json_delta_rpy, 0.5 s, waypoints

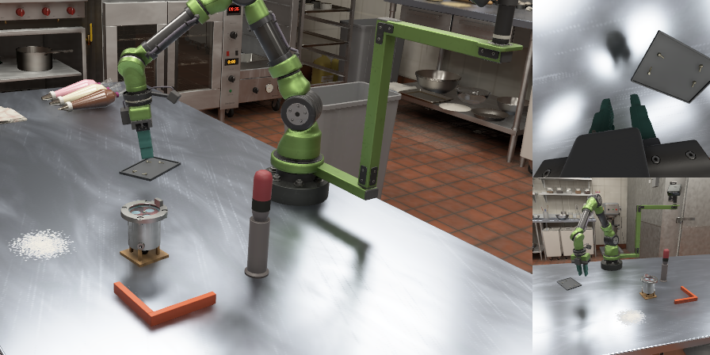R 300 -218 88, -14 7 -99, -44 -90 0, 26. Camera 1037 1230 657, -57 -74 -36, -81 59 6

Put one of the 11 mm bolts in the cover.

{"arm": {"position": {"x": -24.0, "y": -43.6, "z": -41.1}, "rotation": {"roll": 0.3, "pitch": 0.9, "yaw": -25.5}}}
